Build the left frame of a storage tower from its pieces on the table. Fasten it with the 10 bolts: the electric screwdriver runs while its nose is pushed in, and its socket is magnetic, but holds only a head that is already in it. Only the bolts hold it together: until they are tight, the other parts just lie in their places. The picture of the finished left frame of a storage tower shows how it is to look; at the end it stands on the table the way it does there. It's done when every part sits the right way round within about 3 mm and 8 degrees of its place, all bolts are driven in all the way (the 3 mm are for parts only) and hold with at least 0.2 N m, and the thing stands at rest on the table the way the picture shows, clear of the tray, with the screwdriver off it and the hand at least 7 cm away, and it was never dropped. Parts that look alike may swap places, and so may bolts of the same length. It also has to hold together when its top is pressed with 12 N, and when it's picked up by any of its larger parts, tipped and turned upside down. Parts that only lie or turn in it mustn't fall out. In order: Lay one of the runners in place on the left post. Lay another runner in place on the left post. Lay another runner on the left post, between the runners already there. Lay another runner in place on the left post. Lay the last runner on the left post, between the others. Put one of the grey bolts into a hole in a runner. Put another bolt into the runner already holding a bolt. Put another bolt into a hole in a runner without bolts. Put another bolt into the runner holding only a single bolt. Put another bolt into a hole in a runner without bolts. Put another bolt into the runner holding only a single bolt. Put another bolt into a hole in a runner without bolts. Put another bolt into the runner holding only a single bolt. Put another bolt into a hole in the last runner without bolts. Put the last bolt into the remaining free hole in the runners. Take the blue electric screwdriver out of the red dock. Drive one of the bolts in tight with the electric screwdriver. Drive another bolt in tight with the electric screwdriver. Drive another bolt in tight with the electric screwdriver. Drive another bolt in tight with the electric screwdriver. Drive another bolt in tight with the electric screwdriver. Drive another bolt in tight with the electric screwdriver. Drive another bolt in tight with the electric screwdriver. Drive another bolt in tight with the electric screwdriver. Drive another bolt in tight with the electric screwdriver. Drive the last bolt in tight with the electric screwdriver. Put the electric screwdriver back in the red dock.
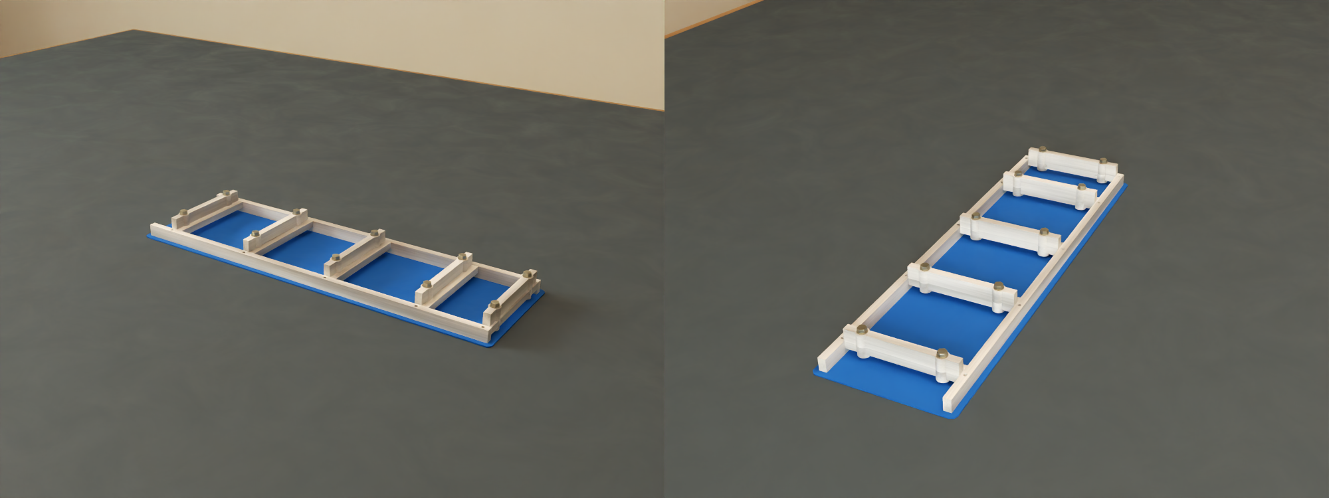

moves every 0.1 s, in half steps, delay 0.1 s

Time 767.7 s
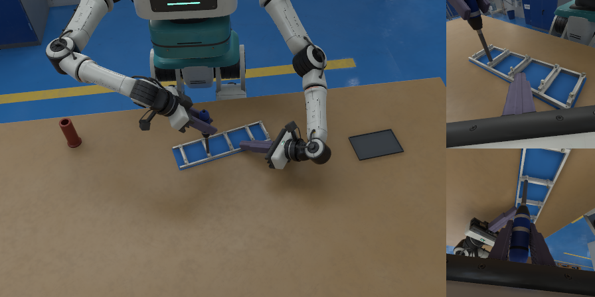C551 R472757475559578522466500594030e371706502 L494785479420540544548500588000e549737521

hold
hold
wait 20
R502508500
R500502498
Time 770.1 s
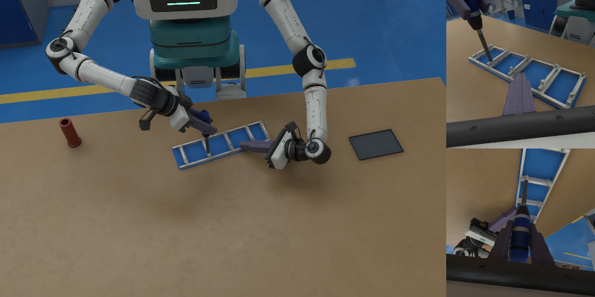C551 R472757475559578522466500594030e371706502 L494785479420540544548500588000e549737521

R500490500
R500480500
R500474500
R500474502
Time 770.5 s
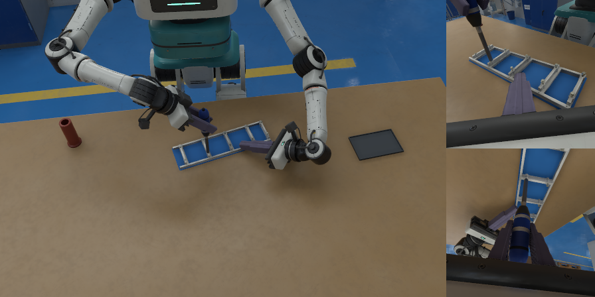C551 R472753475559577522465500594030e370704502 L494785479420540544548500588000e549737521

R496486514
R488492533
R482496544
R482500550
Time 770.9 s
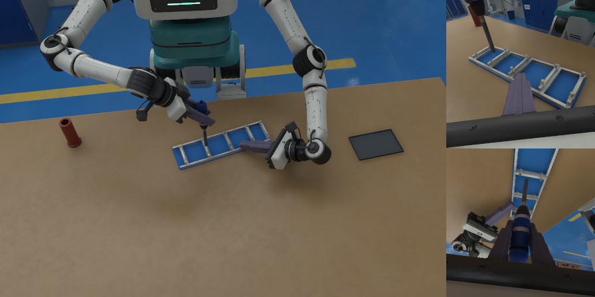C551 R470751480559577522466500594030e367703503 L494785479420540544548500588000e549737521

R487504539
R491508521
R497508508
hold
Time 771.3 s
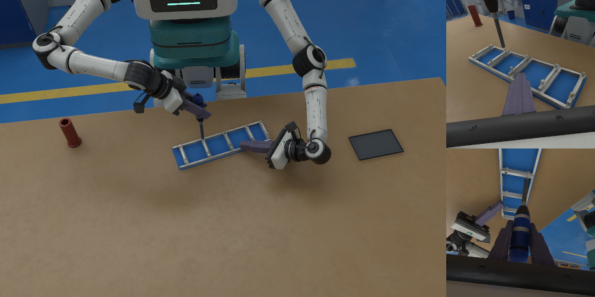C551 R468752487559577522466500594030e361704506 L494785479420540544548500588000e549737521

R500502500
R500504500
hold
R500502500
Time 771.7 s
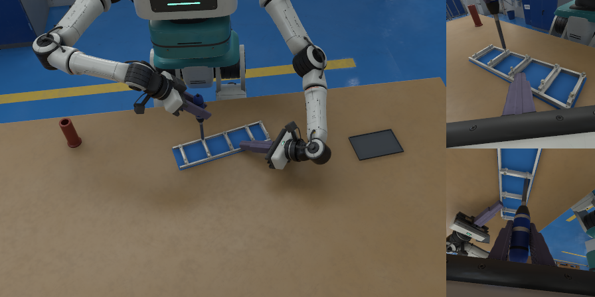C551 R468753487559577522466500594030e361704506 L494785479420540544548500588000e549737521

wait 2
R500502500
R502502500
R502502500
hold
